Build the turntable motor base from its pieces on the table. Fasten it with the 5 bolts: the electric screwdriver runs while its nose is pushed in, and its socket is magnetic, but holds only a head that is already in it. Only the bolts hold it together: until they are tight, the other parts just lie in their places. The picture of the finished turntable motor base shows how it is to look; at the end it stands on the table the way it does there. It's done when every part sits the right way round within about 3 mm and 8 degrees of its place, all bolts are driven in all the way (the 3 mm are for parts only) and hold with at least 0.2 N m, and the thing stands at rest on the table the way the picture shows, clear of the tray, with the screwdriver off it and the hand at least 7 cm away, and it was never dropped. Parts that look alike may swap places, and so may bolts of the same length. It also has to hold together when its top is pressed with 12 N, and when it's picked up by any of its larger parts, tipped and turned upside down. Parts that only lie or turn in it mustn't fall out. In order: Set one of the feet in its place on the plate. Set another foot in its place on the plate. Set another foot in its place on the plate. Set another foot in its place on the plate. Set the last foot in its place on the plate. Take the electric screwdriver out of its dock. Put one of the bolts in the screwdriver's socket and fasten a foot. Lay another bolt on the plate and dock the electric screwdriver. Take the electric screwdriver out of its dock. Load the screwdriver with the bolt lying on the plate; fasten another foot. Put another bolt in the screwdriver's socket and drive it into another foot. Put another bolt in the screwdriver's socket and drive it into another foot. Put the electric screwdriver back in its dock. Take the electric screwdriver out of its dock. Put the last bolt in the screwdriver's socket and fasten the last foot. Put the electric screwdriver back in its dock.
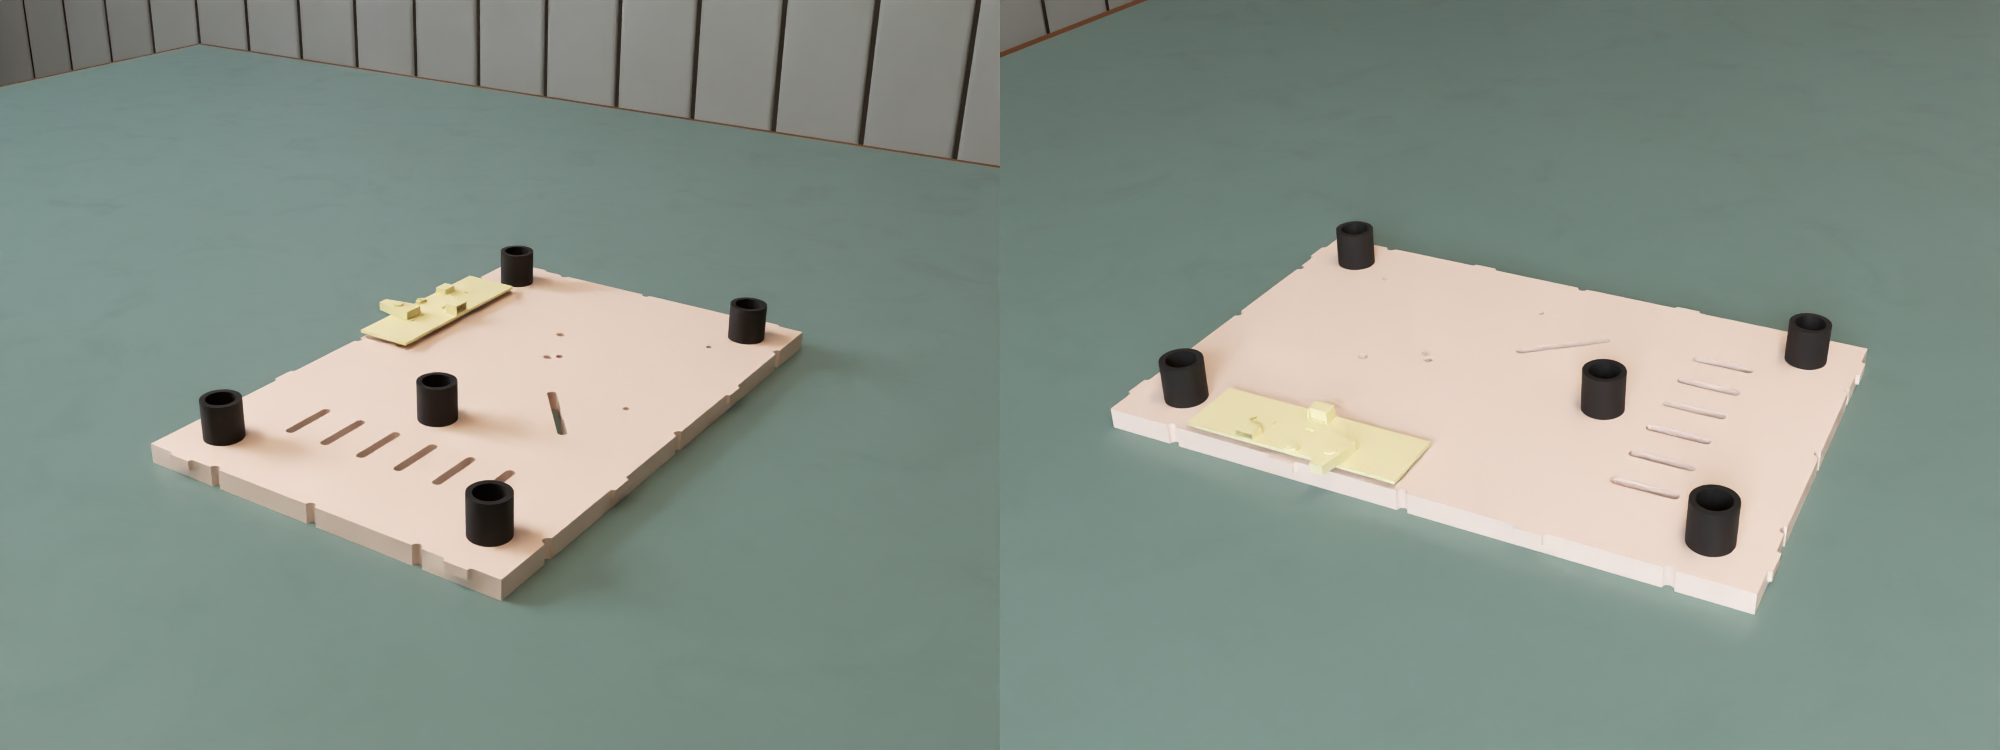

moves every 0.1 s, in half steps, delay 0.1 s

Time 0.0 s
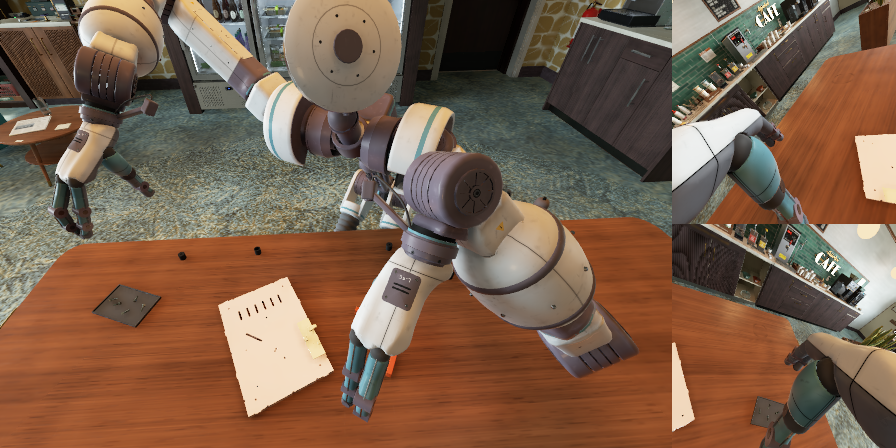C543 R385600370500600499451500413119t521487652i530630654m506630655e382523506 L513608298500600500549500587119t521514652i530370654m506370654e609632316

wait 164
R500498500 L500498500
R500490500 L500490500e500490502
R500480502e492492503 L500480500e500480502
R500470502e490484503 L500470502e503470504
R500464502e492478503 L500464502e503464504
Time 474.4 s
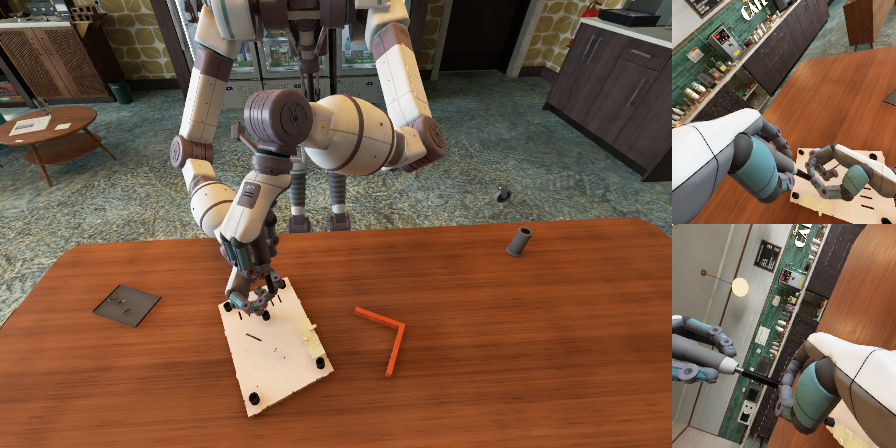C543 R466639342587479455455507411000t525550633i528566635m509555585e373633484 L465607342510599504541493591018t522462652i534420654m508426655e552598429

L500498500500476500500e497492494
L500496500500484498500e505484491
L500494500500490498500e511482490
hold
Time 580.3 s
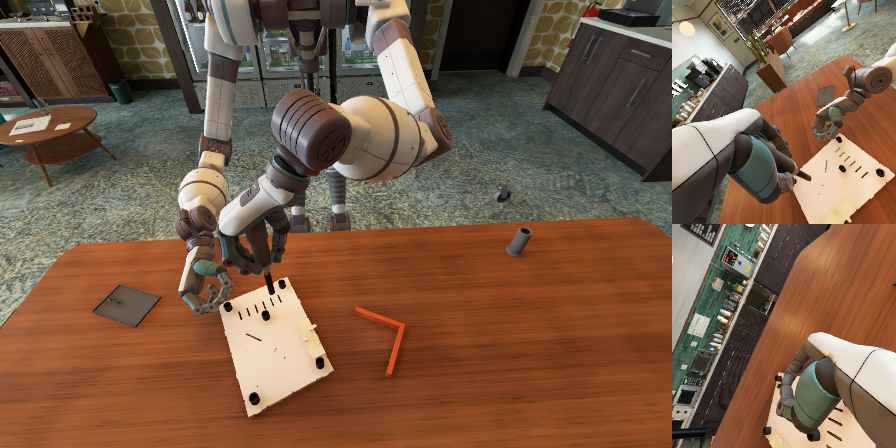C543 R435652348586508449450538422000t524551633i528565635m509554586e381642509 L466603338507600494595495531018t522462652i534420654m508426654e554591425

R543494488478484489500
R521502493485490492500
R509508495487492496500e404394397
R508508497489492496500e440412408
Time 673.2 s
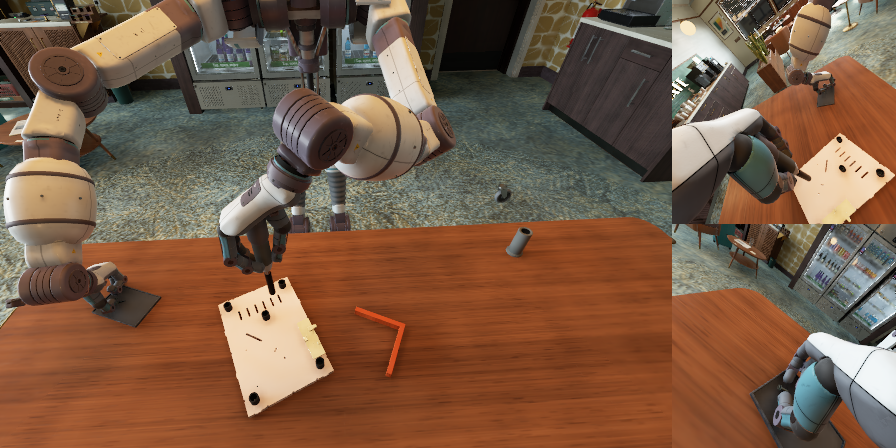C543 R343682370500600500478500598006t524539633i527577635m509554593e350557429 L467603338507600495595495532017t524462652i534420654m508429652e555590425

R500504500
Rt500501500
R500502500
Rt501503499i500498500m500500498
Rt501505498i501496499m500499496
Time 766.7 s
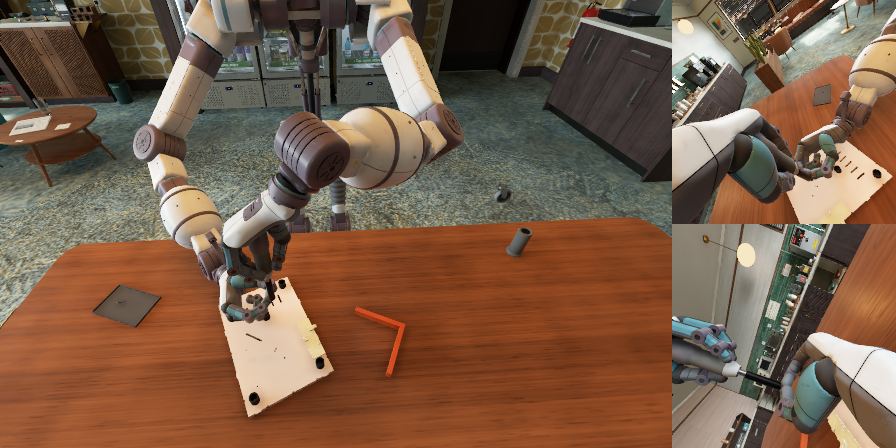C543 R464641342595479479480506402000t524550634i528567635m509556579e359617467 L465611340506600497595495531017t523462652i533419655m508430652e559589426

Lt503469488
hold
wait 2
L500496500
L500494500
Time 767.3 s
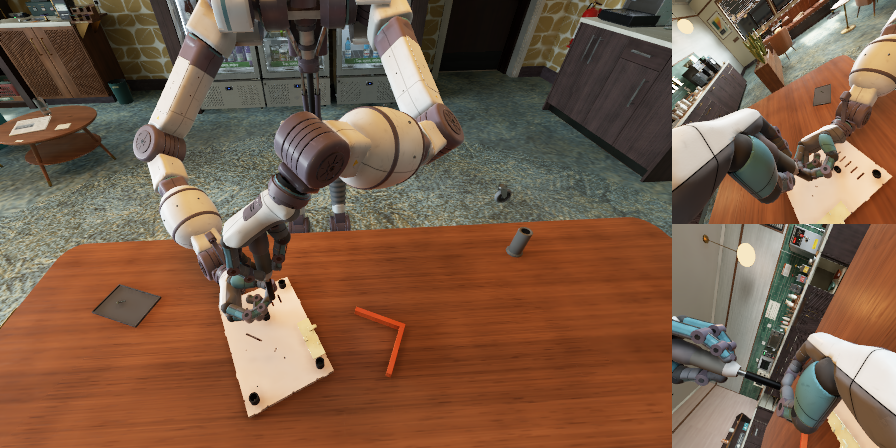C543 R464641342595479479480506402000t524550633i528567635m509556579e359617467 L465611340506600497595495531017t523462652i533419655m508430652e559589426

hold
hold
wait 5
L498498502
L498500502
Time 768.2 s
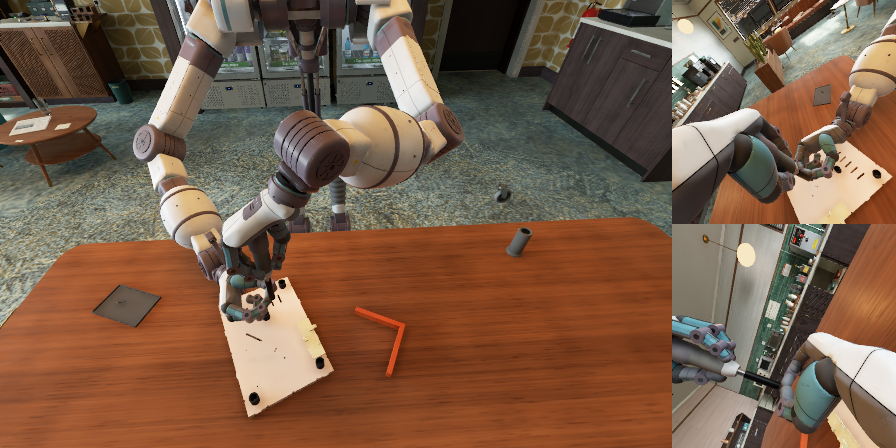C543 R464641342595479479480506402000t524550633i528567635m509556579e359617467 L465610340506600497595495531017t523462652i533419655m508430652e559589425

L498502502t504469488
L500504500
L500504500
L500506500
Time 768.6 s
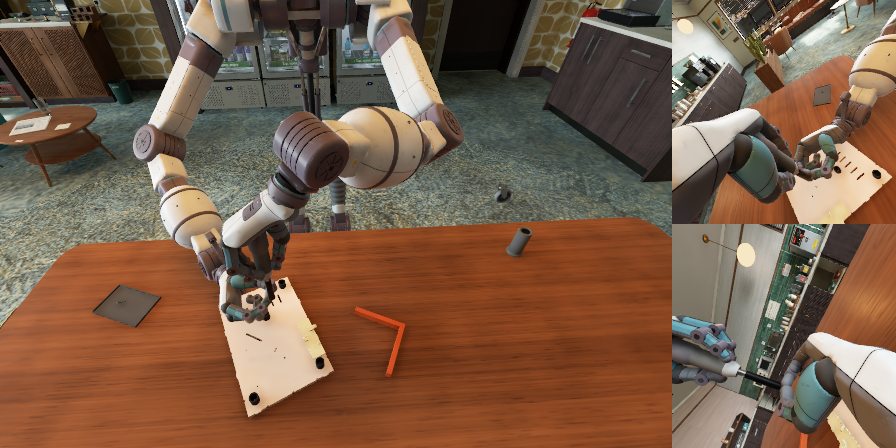C543 R464641342595479479480506402000t524550633i528567635m509556579e359617467 L465611340506600497595495531017t523462652i533419655m508430652e559589426

L500508500
L500508500
L500508502
L500508502
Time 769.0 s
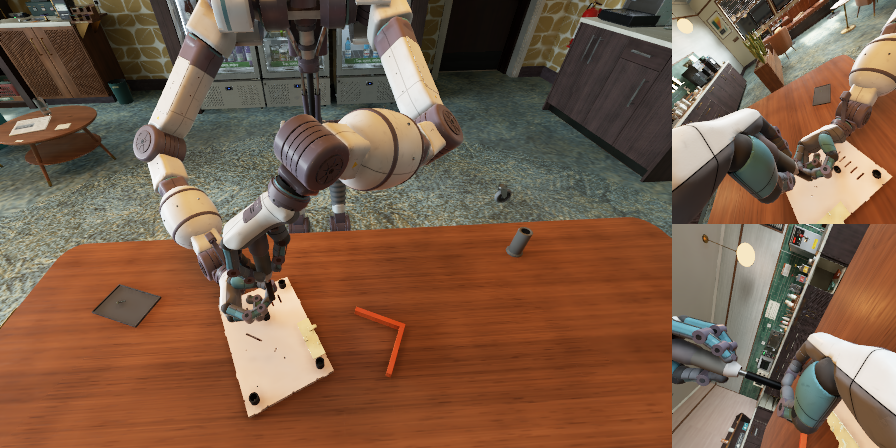C543 R464642342595479479480506402000t523550633i528567635m509556579e359617467 L465612340506600497595495531017t523462652i533419655m508430652e559590426

L500510502
L500510500
Rt503507497 L500512500
L500512500
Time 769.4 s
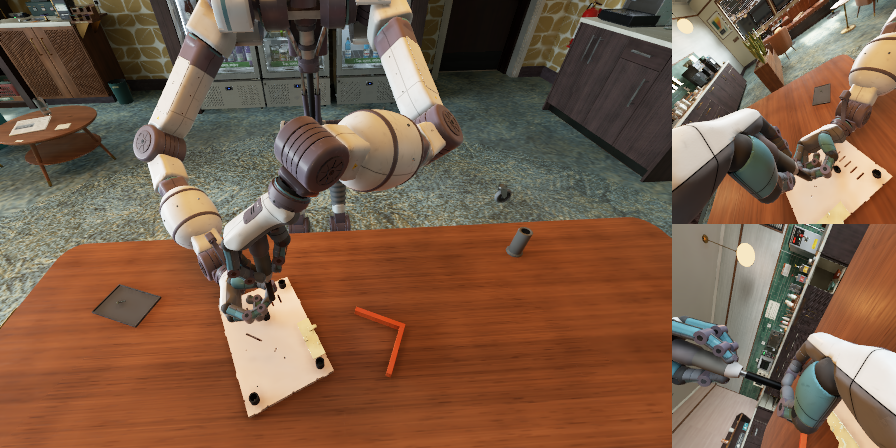C543 R464642342595479479480507402000t523550633i528567635m509556579e359617467 L465613340506600497595495531016t523462652i533419655m508430652e559590426

R500498500 L500498500
hold
L500498502
hold
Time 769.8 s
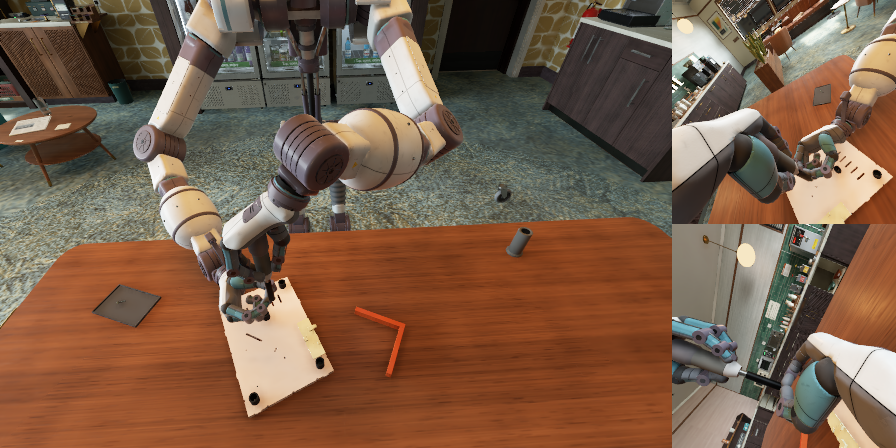C543 R464642342595478479480506402000t524550634i528567635m509556579e360617467 L465612340506600497595495531016t523462652i533419655m508430652e559590426

hold
R500500500
hold
hold
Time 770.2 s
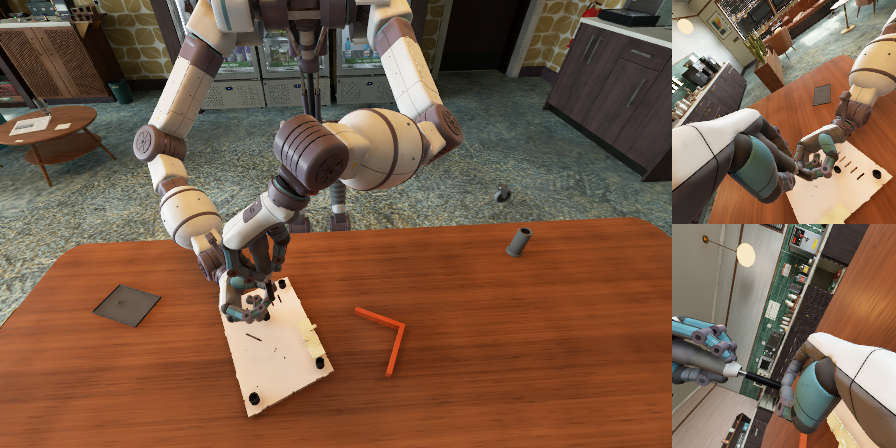C543 R464642342595479479480506402000t524550634i528567635m509556579e360617467 L465612340506600497595495531016t523462652i533419655m508430652e559590426

L502500500
L502496500
hold
L500498502
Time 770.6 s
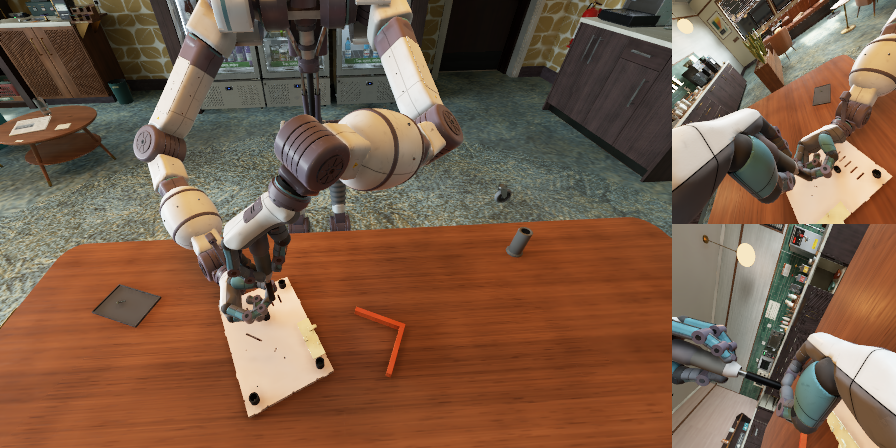C543 R464642342595479479480506402000t524550634i528566635m509556579e360617467 L465612340506600497595495531017t523462652i533419655m508430652e559590426

hold
hold
Rt501508496 L500498500t503469488
hold
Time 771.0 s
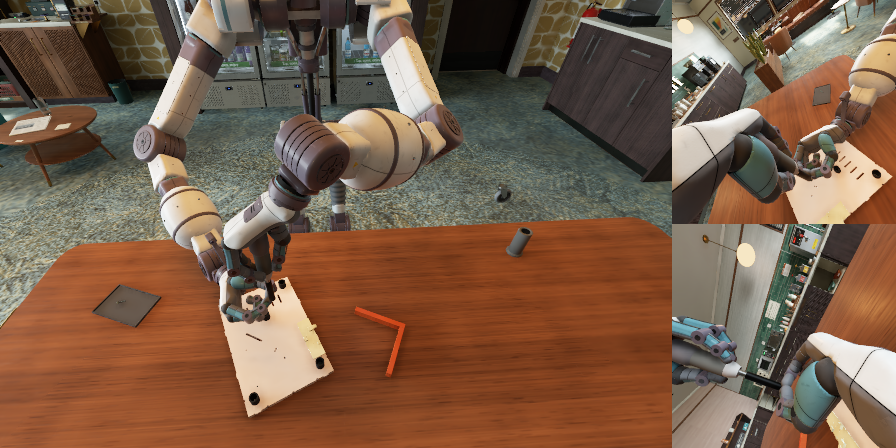C543 R464642342595479479480506402000t524550634i528566635m509556579e360617467 L465612340506600497595495531017t523462652i533419655m508430652e559590426

hold
hold
L500496500
L500494500
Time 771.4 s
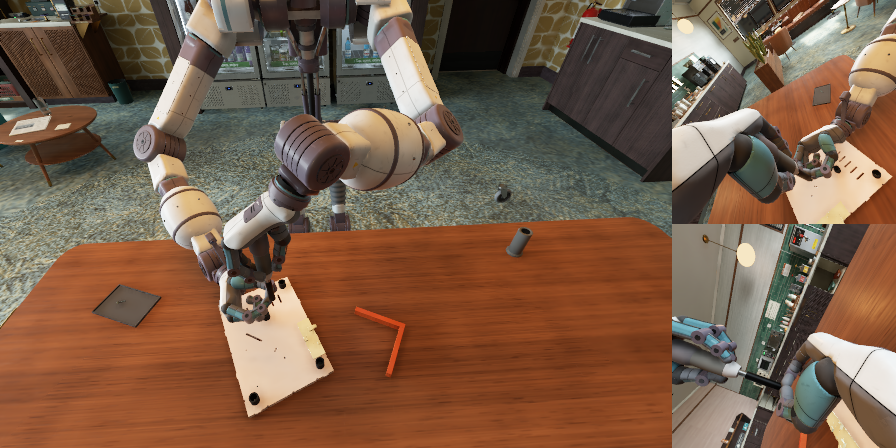C543 R464642342595479479480506402000t524550634i528566635m509556579e360617467 L465612340506600497595495531017t523462652i533419655m508430652e559590426

R500498500i502491494
hold
hold
hold
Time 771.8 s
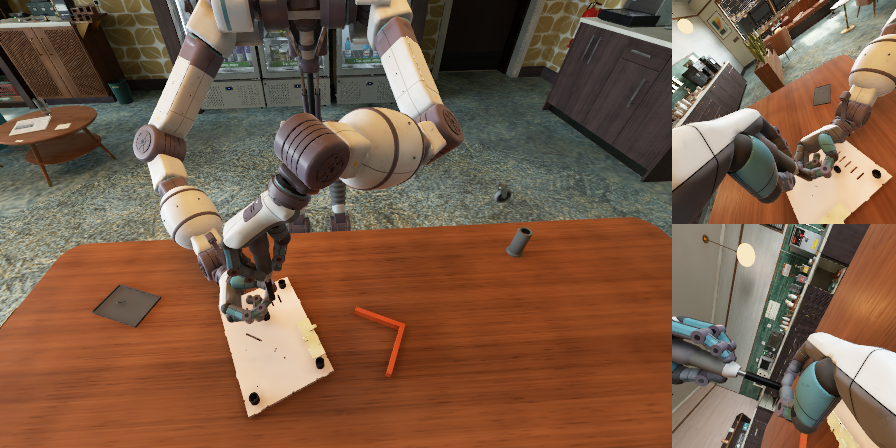C543 R464642342595479479480506402000t524550634i528566635m509556579e360617467 L465611340506600497595495531017t523462652i533419655m508430652e559590426

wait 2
L500496500
L498494500
L498492500
L500490500
L500490500
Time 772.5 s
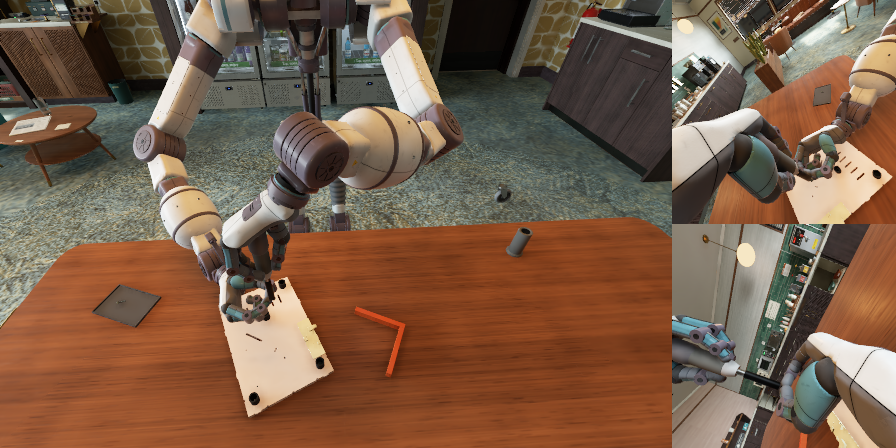C543 R464642342595479479480506402000t524550634i528566635m509556579e360617467 L465611340506600497595495531017t523462652i533419655m508430652e559589425

L500490500
L500490502
L500490502
L502488500
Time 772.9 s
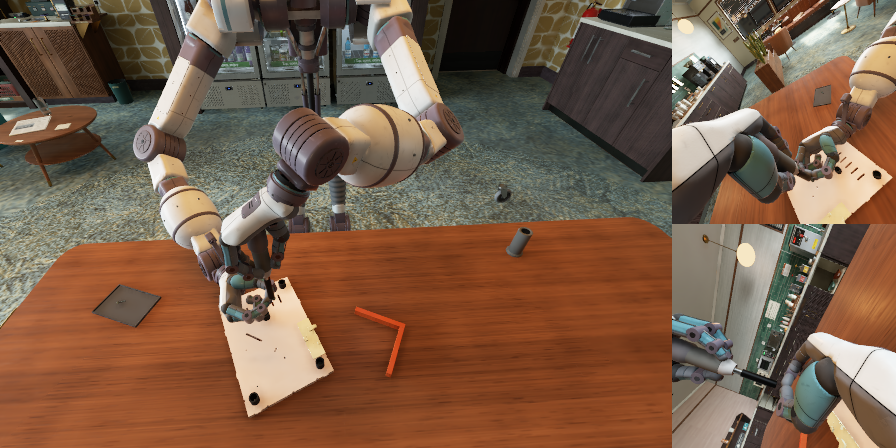C543 R464642342595479479480506402000t524550634i528566635m509556579e360617467 L465609340506600497595495531017t523462652i533419655m508430652e559589425

L503482495
L505476493
L505470491
L503472492
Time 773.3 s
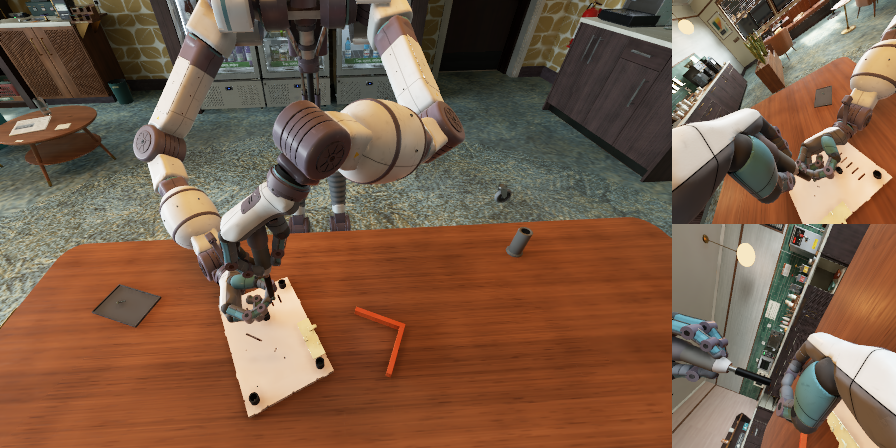C543 R464642342595479479480506402000t524550634i528566635m509556579e360617467 L466606339506600497595495531017t523462652i533419655m508430652e559586424

L503474493
L503480495
L504486497
hold
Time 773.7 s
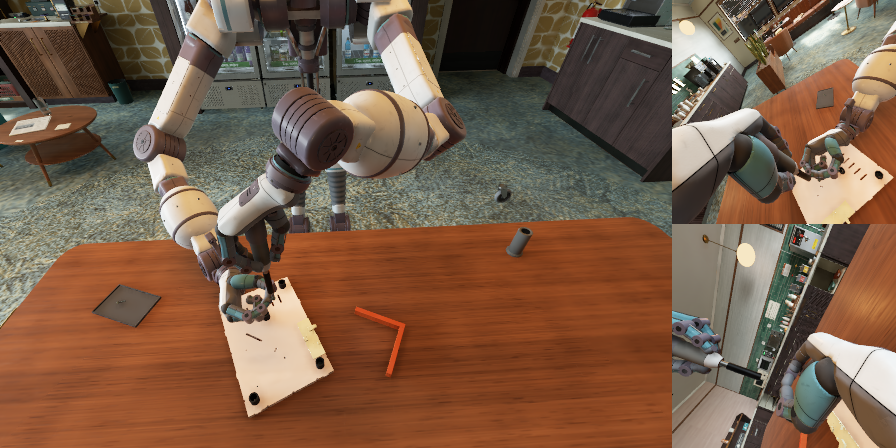C543 R464642342595479479480506402000t524550634i528566635m509556579e360617467 L466602338506600497595495531017t523462652i533419655m508430652e559585423

hold
L500498500
hold
hold
hold
hold
hold
hold
hold
hold
hold
hold
hold
hold
hold
hold
Lm500506498
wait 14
Lm500506497
hold
hold
hold
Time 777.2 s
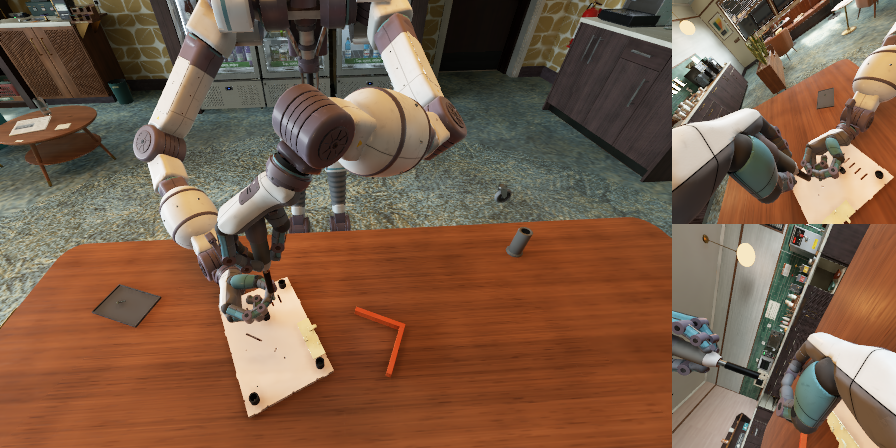C543 R464642342595479479480506402000t524550634i528566635m509556579e360617467 L467601337506600497595495531016t523462652i533419655m507430652e559584423

hold
hold
hold
hold
hold
hold
hold
Li497522492
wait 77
R490500503
R473500506
R449502509498498502500
R429502512497494508500
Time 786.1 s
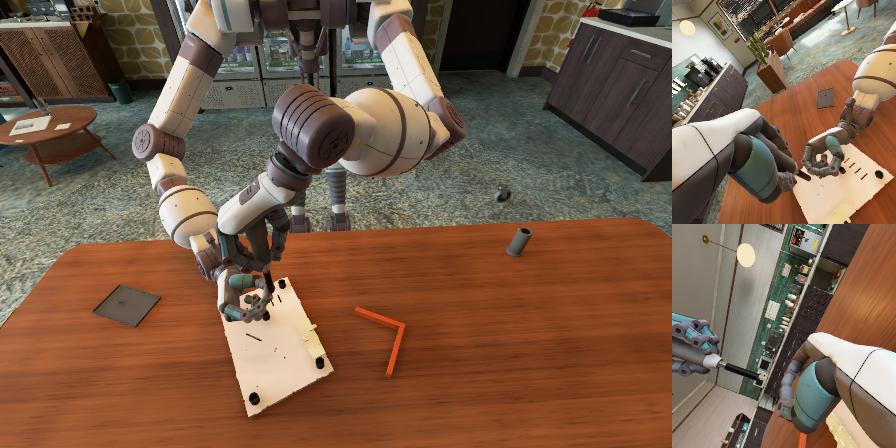C543 R461642342595479479480506402000t524550634i528566635m509556579e356615468 L467601337506600497595495531016t523462652i534419654m507430652e559584423

R423502513494488515500
R433504510491482524500 Lm501507497
R444506506490480528500
R448508504490478532500
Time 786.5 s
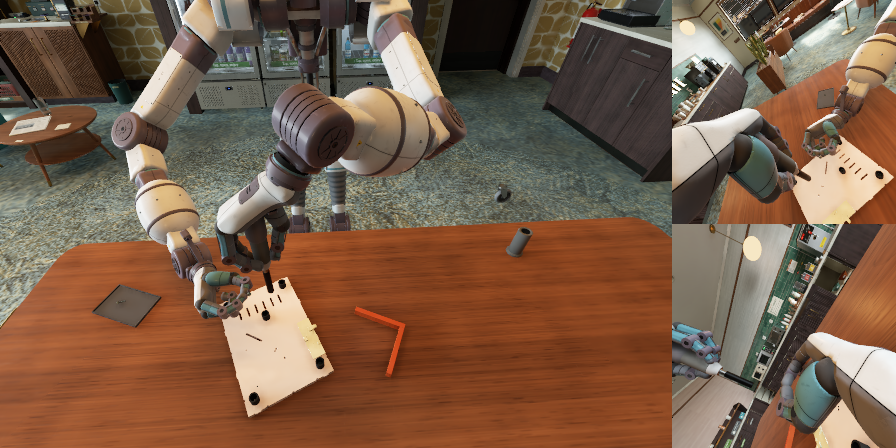C543 R447643345599490488488500401000t524550634i528566635m509556579e345602465 L466601338506600497595495531017t523462652i534419654m508430652e559584423

R450508505490476532500
R448506504488476532500
R450506505488478532500
R452506505488478532500
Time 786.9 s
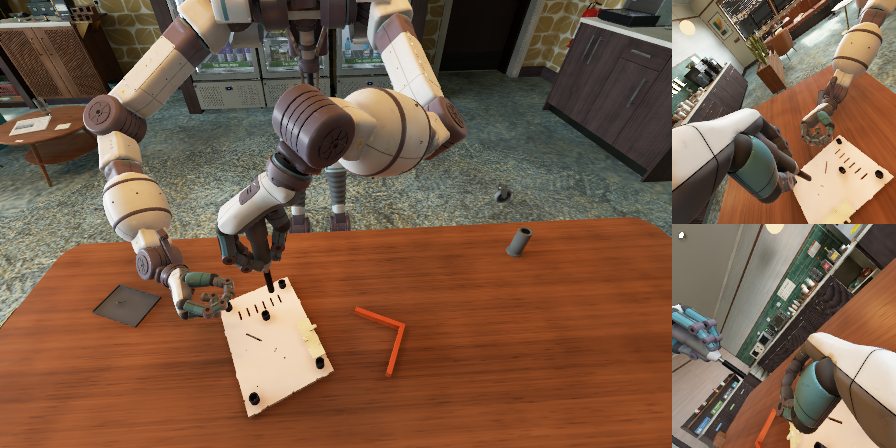C543 R437646347599511503504492400000t524550634i528566635m509556579e338588459 L467601337506600497595495531017t523462652i534419654m509430652e559584423

R452504505490478532500
R452504505490476532500
R452506505488476532500
R454506507488476532500i502491495
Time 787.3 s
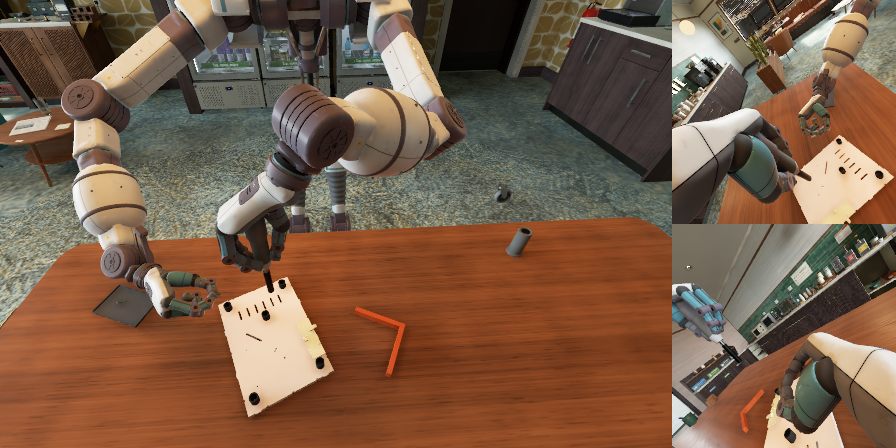C543 R429648349594530514518488402000t524550634i528566635m509556579e335579455 L467601337506600497595495531017t523462652i534419654m509430652e559584423

R454506507488478532500
R454506505490478532500
R456506506490478532500
R458506506490478532500
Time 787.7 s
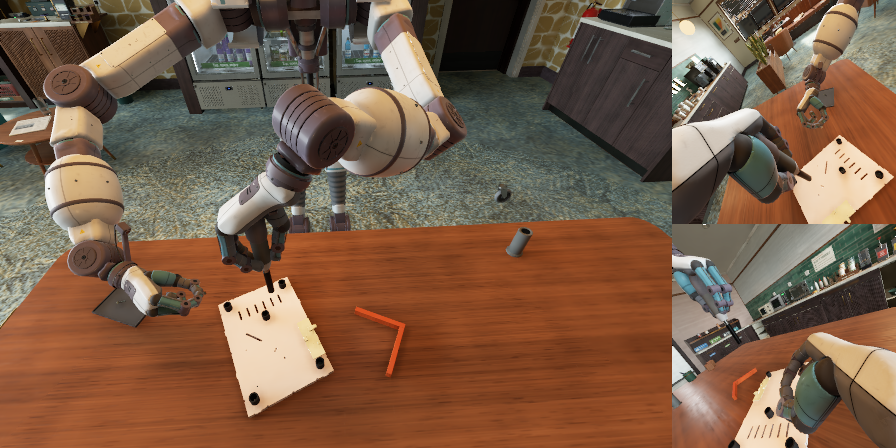C543 R418651351581553526538487408000t524550634i529566635m509556579e333568451 L467601338506600497595495531017t523462652i534419654m509430652e559584423

R456506506488478532500
R456506506488476532500
R454506507488478532500
R453506507488478530500
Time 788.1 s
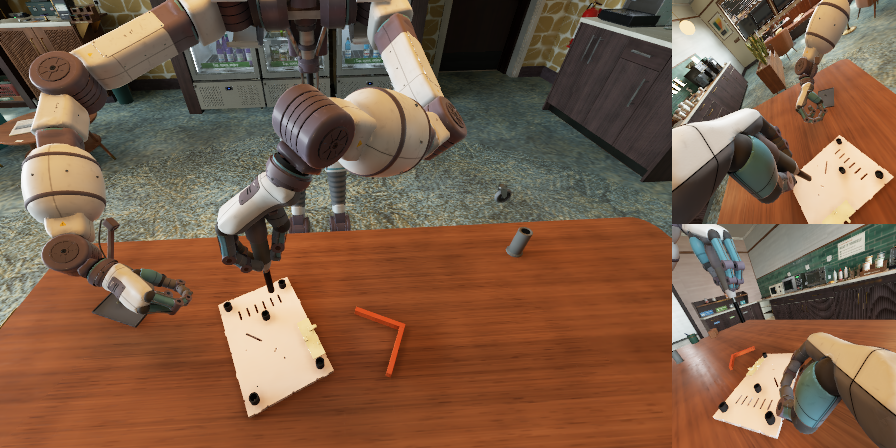C543 R410653353565569531552490415000t524550634i529566635m509556579e333562449 L467601337506600497595495531017t523462652i534419654m509430652e559584423

R447510510488480530500
R441512513487482532500
R434514516483484533500
R428516517480486531500
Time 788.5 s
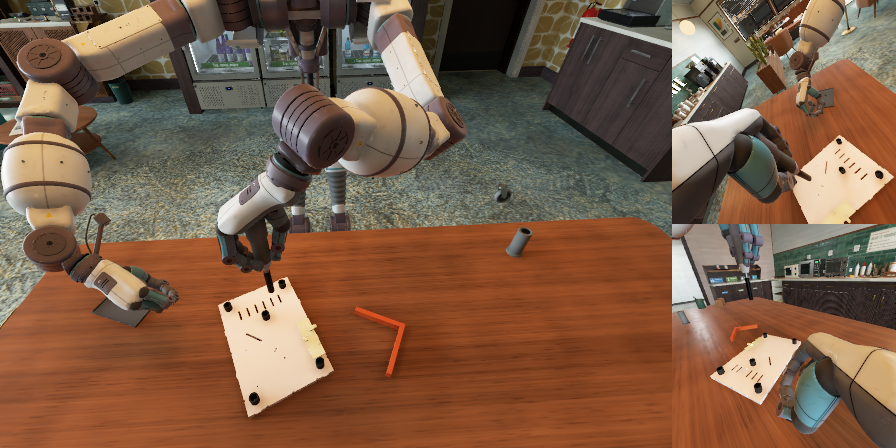C543 R396656355542585532565496424000t524550634i529566635m509556579e330554449 L467601337506600497595495531017t523462652i534419654m509430652e559584423

R422520519478488529500
R418522522476490528500
R412522521474492528500 Lm499507496
R410524521474494528500 Lt504469488
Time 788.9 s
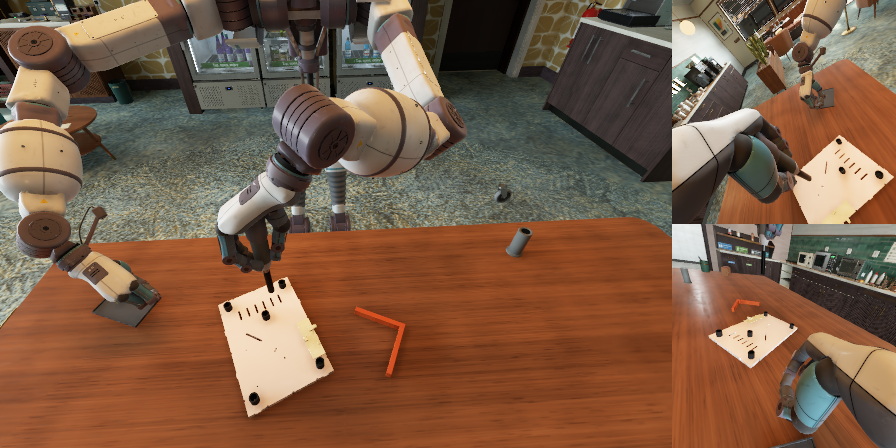C543 R382660358524595522571498430000t524550634i529566635m509556579e325550455 L467601337506600497595495531017t523462652i534419654m509430652e559584423

R416526520475494524500
R424528519477494522500 Lm500507497
R441534515482496517500e487498524
R465538507490498512500
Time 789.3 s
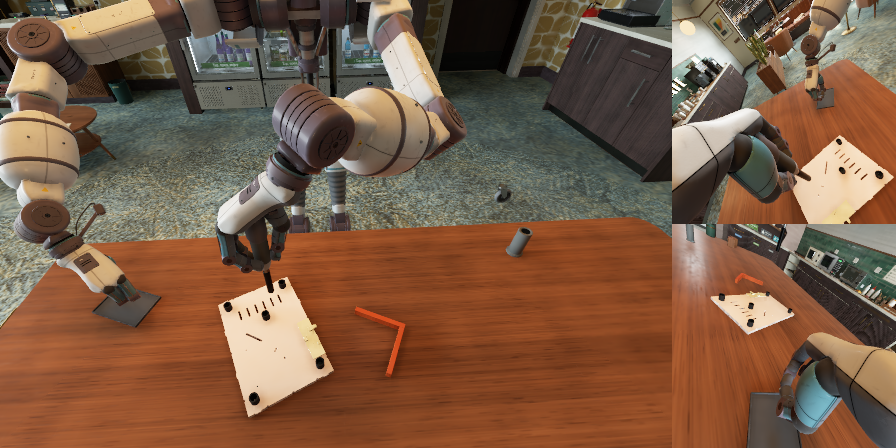C543 R364666362506600505574499433000t524550634i529566635m509556579e319548464 L467601338506600497595495531016t523462652i534419654m508430652e559584423

R484542502495498505500
R494548503
R496542503
R500530500
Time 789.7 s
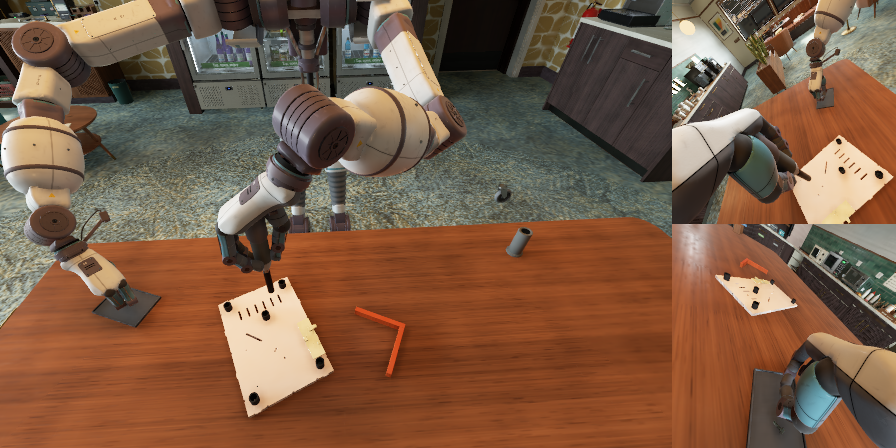C543 R359676363501600501575499434000t524550634i529566635m509556579e320553464 L467601338506600497595495531016t523462652i534419654m508430652e559584423

R500520502
hold
hold
Rt502508496
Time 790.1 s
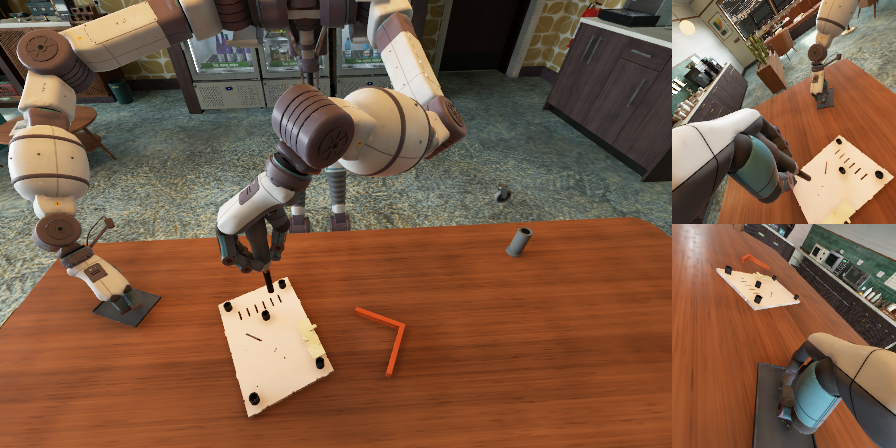C543 R359679363501600500575499434000t524550634i529566635m509556579e321554464 L467601338506600497595495531016t523462652i534419654m508430652e559584423

Lt503470489
hold
hold
hold
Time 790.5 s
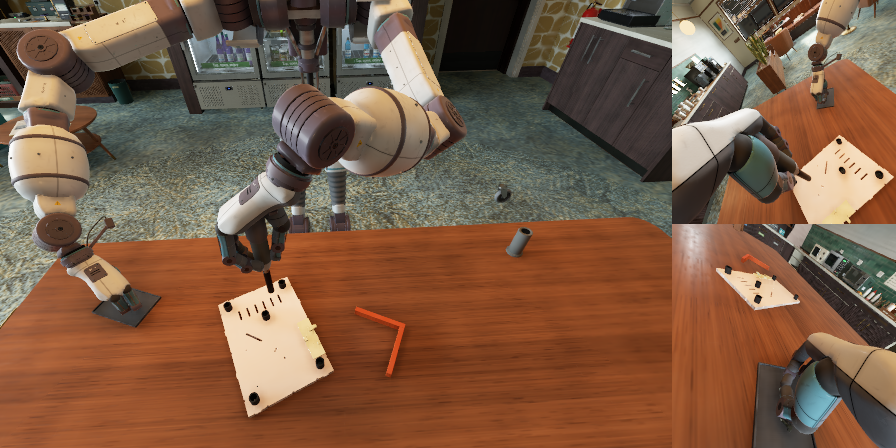C543 R359679363501600500575499434000t525550634i529566635m509556579e321554464 L467601337506600497595495531017t523462652i534419654m508430652e559584423

R504500499
Lt503469488
R504502499
R500504500
hold
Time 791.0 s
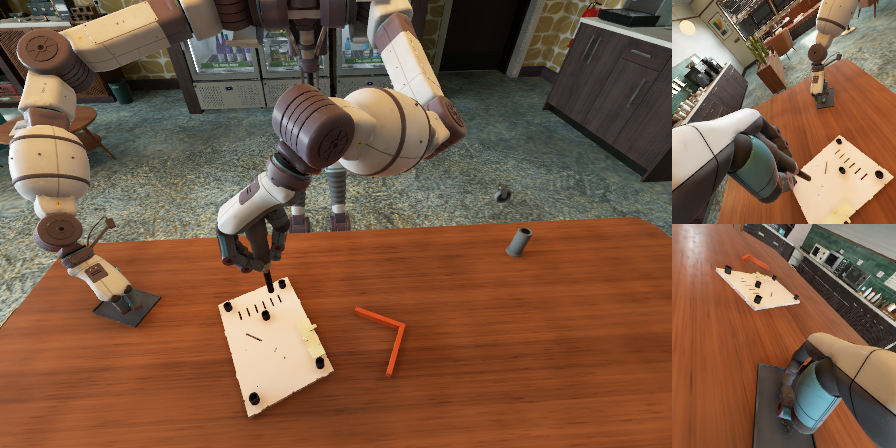C543 R359679363501600500575499434000t525550634i529566635m509556579e321555463 L467601337506600497595495531016t523462652i534419654m508430652e559584423

R498504500
hold
R500500500
hold
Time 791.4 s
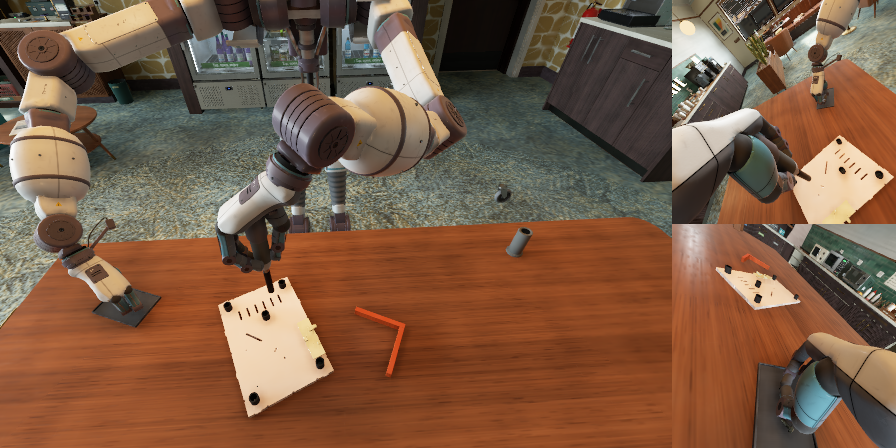C543 R359680363501600500575499434000t525550634i529566635m509556579e321555463 L467601338506600497595495531016t523462652i534419654m508430652e559584423

hold
hold
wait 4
Rt501505498i500495497
Rt500501500i500499500
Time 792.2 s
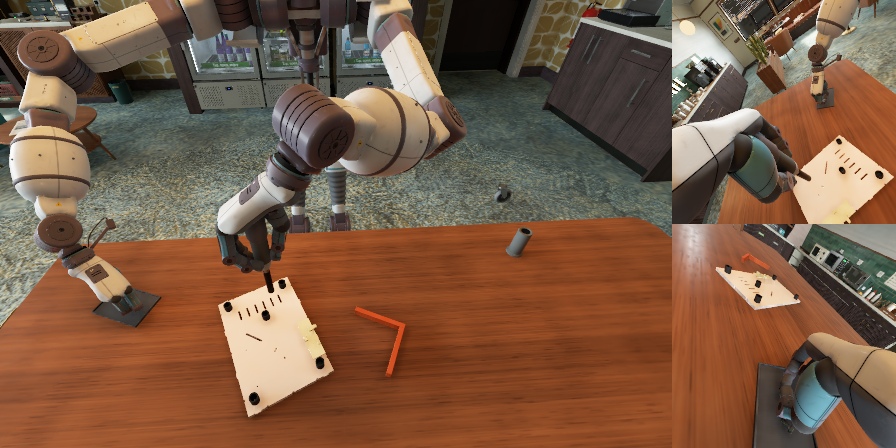C543 R359680362501600500575499434000t525550634i529566635m509556579e321555463 L467601337506600497595495531016t523462652i534419654m508430652e559584423

Rt500499500i500501500
hold
Rt500498500i500502500
Rt500498500i500502500
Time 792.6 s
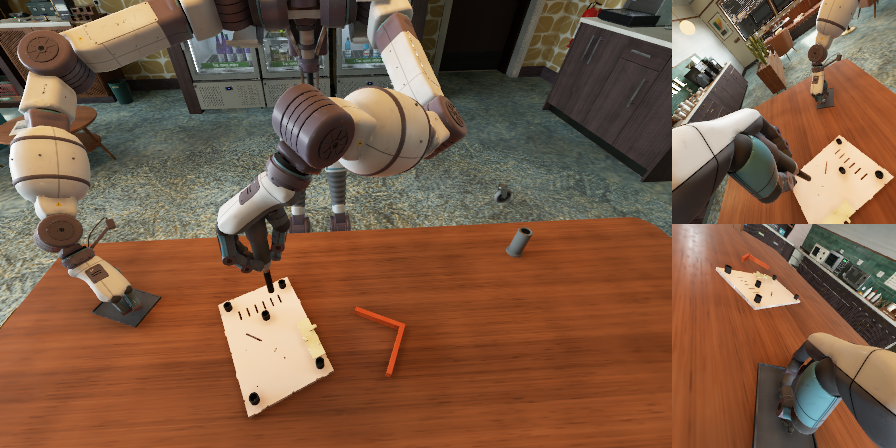C543 R359680362501600500575499434000t525550633i529567635m509556579e321555463 L467601337506600497595495531016t523462652i534419654m508430652e559584423

Rt500494500i500505500
Rt500491500i499508500m500499506
Ri498507500m500498509
Rt500496500m500498509
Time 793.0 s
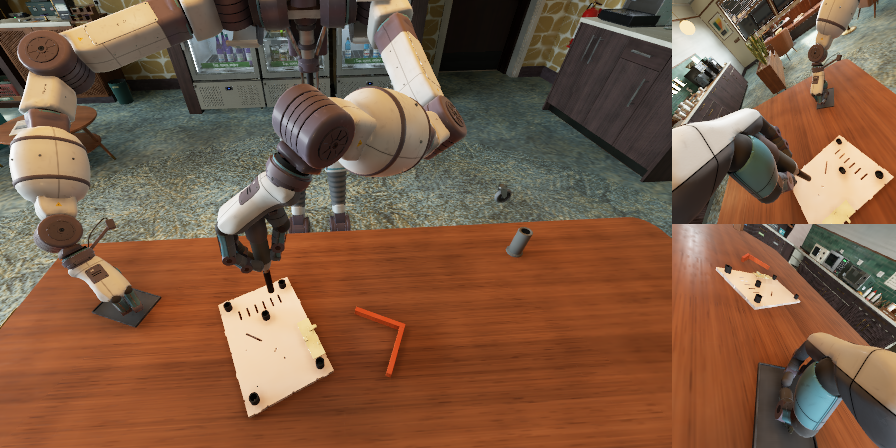C543 R359680362501600500575499434001t524542634i528573635m509555582e321555463 L467601337506600497595495531016t523462652i534419654m508430652e559584423

Ri499502500m499500507
Rm499501505
R500492502
R498478502
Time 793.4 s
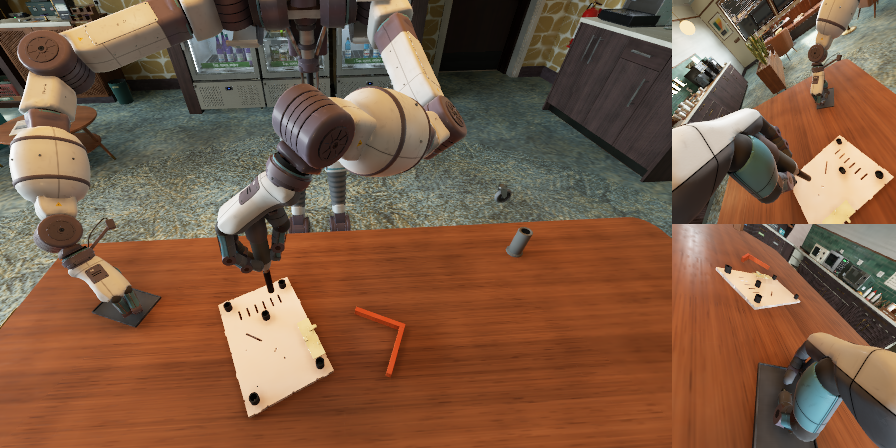C543 R359680362501600500575499434005t524540634i527576635m508554591e321555463 L467601337506600497595495531016t523462652i534419654m508430652e559584423

R492462499
R483454496
R477458495
R479470497m500500501
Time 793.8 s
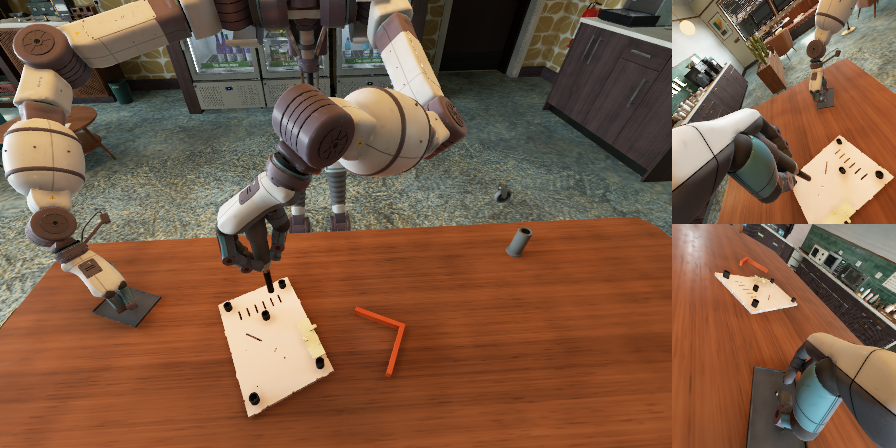C543 R357672362501600500575499434005t524540634i527576635m508554592e319550466 L467601337506600497595495531016t523462652i534419654m508430652e559584423

R486482498
hold
hold
hold
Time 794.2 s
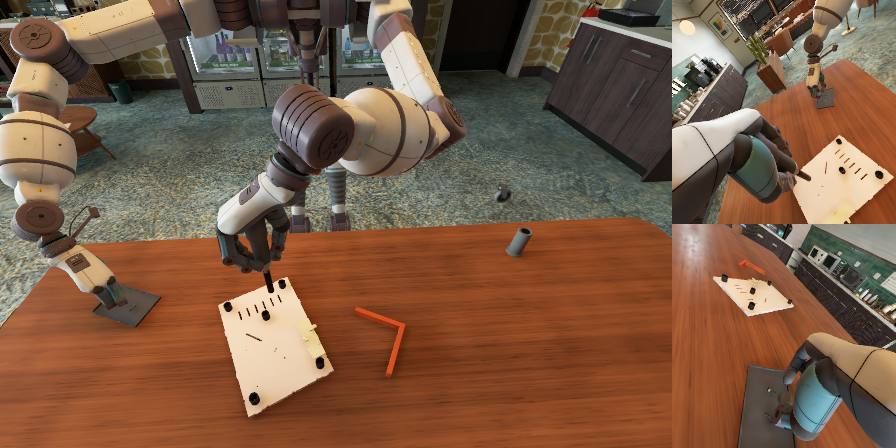C543 R354669362501600500575499434005t524540634i527576635m508554593e318549467 L467601337506600497595495531016t523462652i534419654m508430652e559584423

hold
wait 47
R504506497500496502500
R509518495500488502500
R515530492500482500500
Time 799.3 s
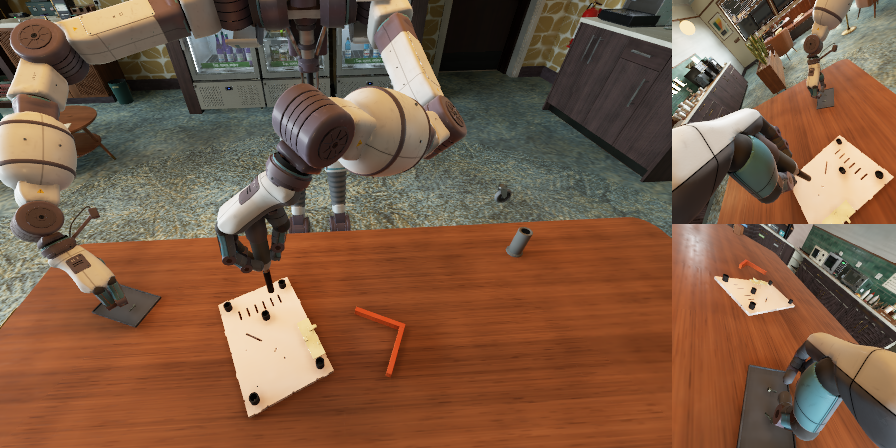C543 R355670362500600500576500435005t524540634i527576635m508554593e318549466 L467601338506600497595495531016t523462652i534419654m508430652e559584423

R515536492500478500500
R513534490498480502500
R507532495498486502500
R504528499
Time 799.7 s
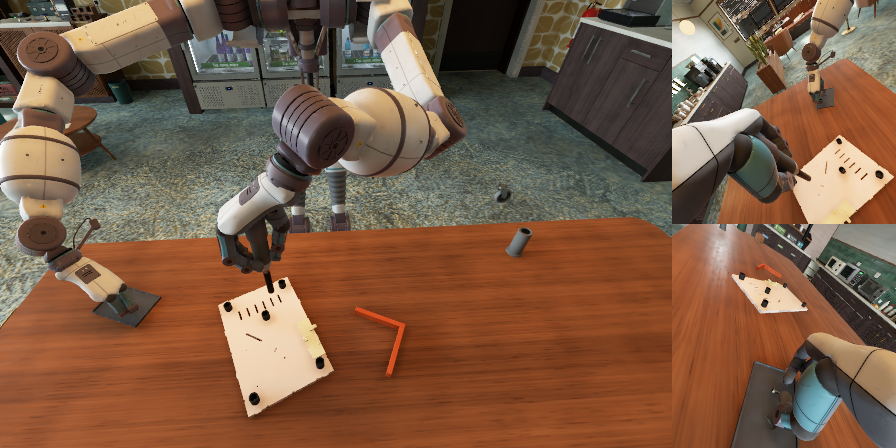C543 R358677360500600500585500447005t524540634i527576635m508554593e323555461 L467601337506600497595495531016t523462652i534419654m508430652e559584423

R500526502
R500514500
hold
R500500500
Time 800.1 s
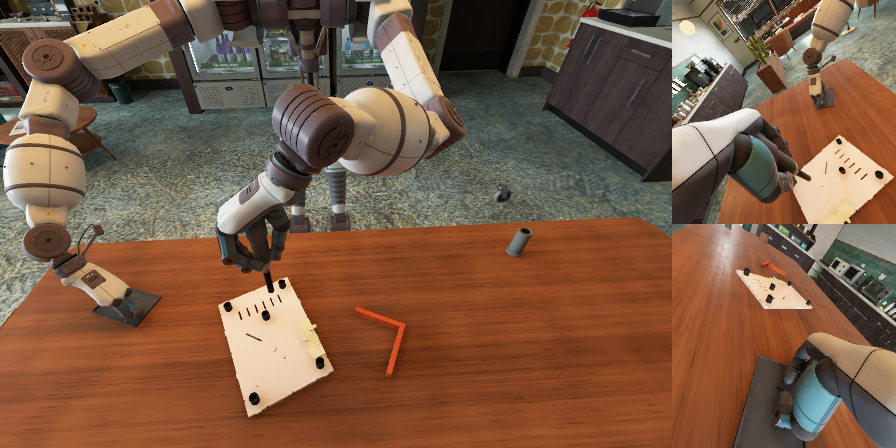C543 R358681360500600500585500448005t524540634i527576635m508554593e325559459 L467601338506600497595495531016t523462652i534419654m508430652e559584423

hold
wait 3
R500504500
R500506500
R500506502
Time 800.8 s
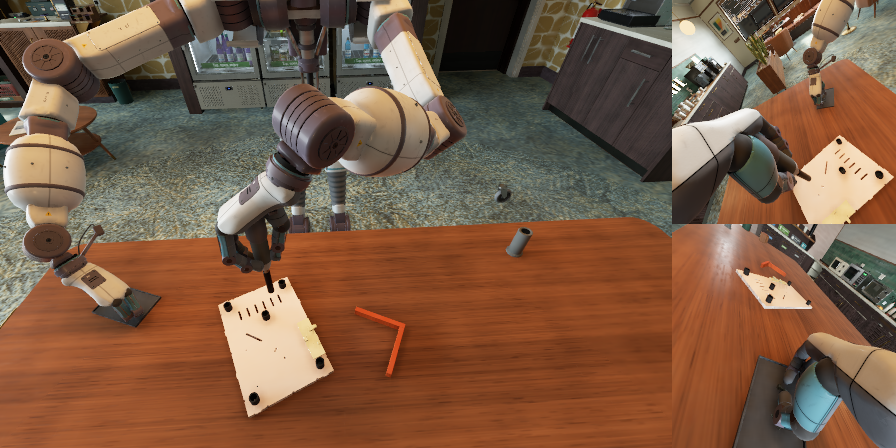C543 R358682360500600500585500448005t524540634i527576635m508554593e325559459 L467601337506600497595495531016t523462652i534419654m508430652e559584423

R500504502
Ri499501501
hold
Rt500502499i500499500m500500499
R498502500t500505498i500497499m500500496
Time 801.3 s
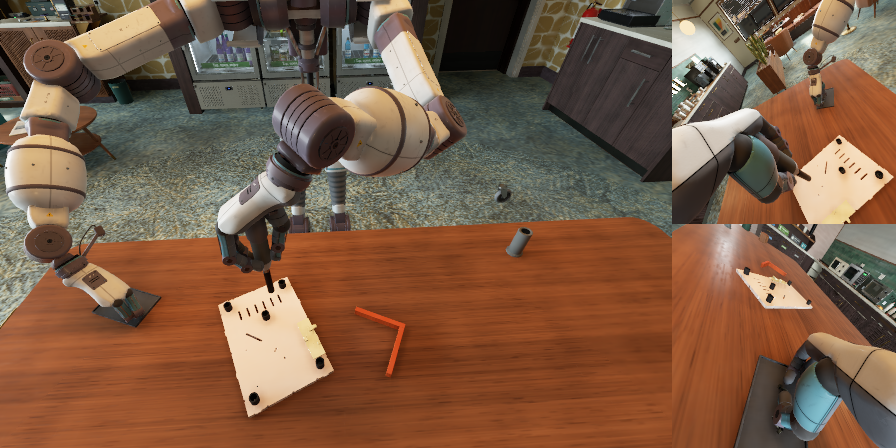C543 R358682360500600500585500448005t524540633i527576635m508554593e325559459 L467601338506600497595495531016t523462652i534419654m508430652e559584423

Rt501506497i501495498
Rt500503499i500498499m501500496
Rt500502500i500498500m501500496
Rt500500501m500500496
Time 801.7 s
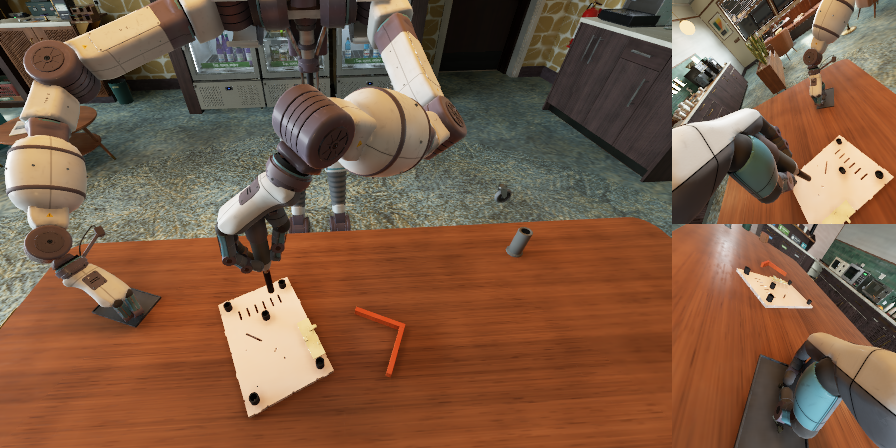C543 R358682360500600500585500448000t525545631i527572633m509554588e325559459 L467601337506600497595495531016t523462652i534419654m508430652e559584423

Rt500502500i500498500m500500496
Rt500503499i500497499m500500496
Rt500504499m500500496
R500502500i500497500m500500496
